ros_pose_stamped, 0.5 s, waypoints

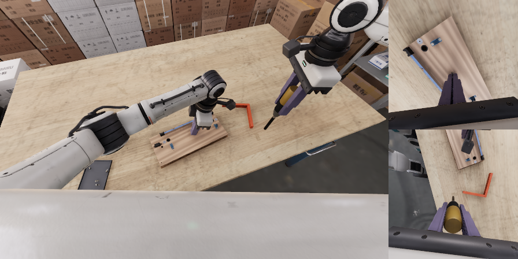R 455 -273 219, 0 1 -100, 100 0 0, 34. L 465 7 39, -2 21 -98, -99 -10 0, 2. Base. Camera 138 1 594, 52 1 -86, 1 -100 0
right_pose: {position: {x: 0.4554, y: -0.2731, z: 0.2194}, orientation: {x: -0.706, y: -0.708, z: -0.002, w: 0.002}}
right_gripper: {position: 0.0338}
left_pose: {position: {x: 0.4653, y: 0.0070, z: 0.0387}, orientation: {x: -0.739, y: 0.665, z: 0.078, w: 0.070}}
left_gripper: {position: 0.0019}
base: {forward: 0.0000, left: 0.0000, turn_left: 0.000}

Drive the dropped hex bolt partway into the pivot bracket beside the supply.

right_pose: {position: {x: 0.4551, y: -0.2730, z: 0.2206}, orientation: {x: -0.707, y: -0.707, z: -0.003, w: 0.001}}
right_gripper: {position: 0.0243}
left_pose: {position: {x: 0.4524, y: 0.0278, z: 0.0804}, orientation: {x: -0.739, y: 0.665, z: 0.078, w: 0.070}}
left_gripper: {position: 0.0029}
base: {forward: 0.0000, left: 0.0001, turn_left: 0.001}
